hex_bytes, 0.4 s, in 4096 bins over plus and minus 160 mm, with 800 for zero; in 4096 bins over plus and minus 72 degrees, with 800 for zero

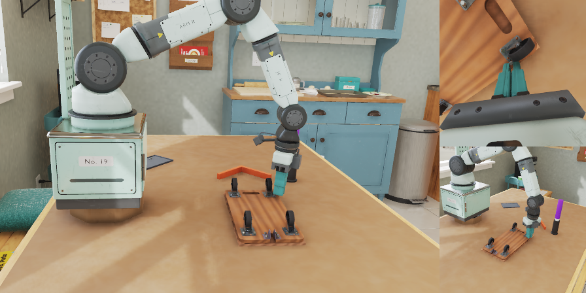R 190 415 1081, -7 100 3, 37 0 93, 6. Camera 453, 1 26 97, 100 -4 0

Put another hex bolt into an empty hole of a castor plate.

80C804828800800800FF1
